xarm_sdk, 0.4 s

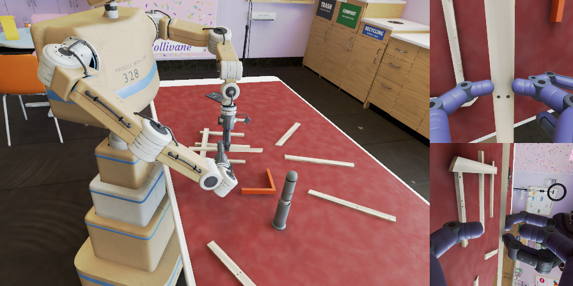R 408 -6 115, -28 93 -22, -6 21 97, 38, tips 0 -28 130, 0 27 130. L 428 36 109, 7 -22 -97, 29 -93 23, 18, tips 0 19 130, 0 -16 131. Base. Camera 575 -885 758, -17 81 -56, 97 24 6
right.set_servo_cartesian([408.4, -6.4, 115.0, 102.9, 0.1, -163.6])
right.set_gripper_position(255)
right.move_thumb(0.0, -27.5, 129.7)
right.move_index(0.0, 26.9, 130.3)
left.set_servo_cartesian([427.9, 36.1, 109.0, 166.7, 0.1, 17.1])
left.set_gripper_position(123)
left.move_thumb(0.0, 19.2, 130.4)
left.move_index(0.0, -15.6, 131.3)
base.move(0.0, 0.0, 0.0)

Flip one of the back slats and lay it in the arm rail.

right.set_servo_cartesian([399.8, 16.2, 110.4, 102.9, 0.1, -163.6])
right.set_gripper_position(191)
right.move_thumb(0.0, -21.5, 127.7)
right.move_index(0.0, 18.9, 127.3)
left.set_servo_cartesian([427.9, 36.2, 109.1, 166.7, 0.2, 17.1])
left.set_gripper_position(24)
left.move_thumb(0.0, 11.0, 125.9)
left.move_index(0.0, -3.1, 124.3)
base.move(0.1, -0.1, 0.0)
